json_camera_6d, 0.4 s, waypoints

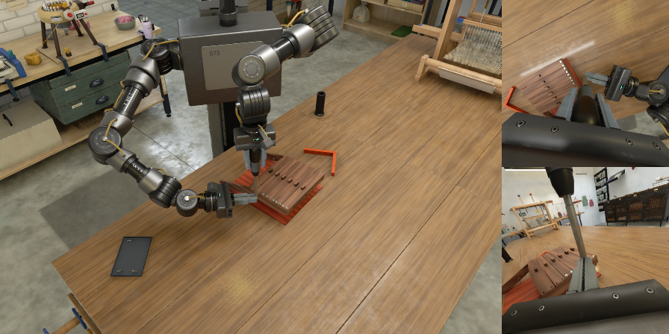R 7 100 1217, 98 -6 17, 17 65 -74, 1. L 13 -11 1119, 3 75 66, -98 14 -11, 35. Base. Camera 1008, -3 -75 -66
{"right": {"position": [0.007, 0.100, 1.217], "rotation": [0.068, -0.756, -0.651, 0.171, 0.652, -0.739], "gripper": 0.001}, "left": {"position": [0.013, -0.011, 1.119], "rotation": [0.174, 0.651, -0.739, -0.984, 0.135, -0.113], "gripper": 0.035}, "base": [0.000, 0.000, 0.000]}

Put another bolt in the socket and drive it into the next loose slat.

{"right": {"position": [0.006, 0.098, 1.216], "rotation": [0.058, -0.756, -0.652, 0.173, 0.651, -0.739], "gripper": 0.000}, "left": {"position": [0.013, -0.010, 1.121], "rotation": [0.173, 0.650, -0.740, -0.984, 0.137, -0.110], "gripper": 0.025}, "base": [0.000, 0.000, 0.001]}
